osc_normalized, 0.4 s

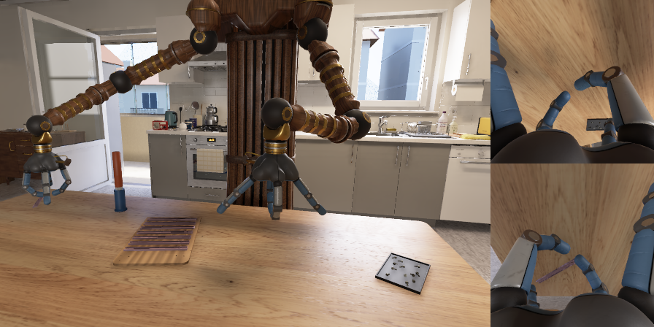R 488 -768 48, 1 1 -100, 72 -69 0, 19, tips 0 -19 163, 146 0 158, 0 20 163, -146 0 157. L 628 158 110, 0 0 -100, -97 -26 0, 19, tips 0 19 163, 146 0 157, 0 -19 163, -140 0 163. Base. Camera 1362 241 408, -96 -21 -20, -22 98 1

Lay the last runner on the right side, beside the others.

[-0.246, -0.358, 0.009, -0.008, 0.004, -0.171, 0.80, 0.000, 0.000, 0.000, 0.000, 0.000, 0.000, 0.000, 0.000, 0.000, 0.000, 0.000, 0.000, 0.000, 0.000, 0.000, 0.000, 0.000, 0.000, 0.81, 0.000, 0.000, 0.000, 0.000, 0.000, 0.000, 0.000, 0.000, 0.000, 0.000, 0.000, 0.000, 0.000, 0.000, 0.000]
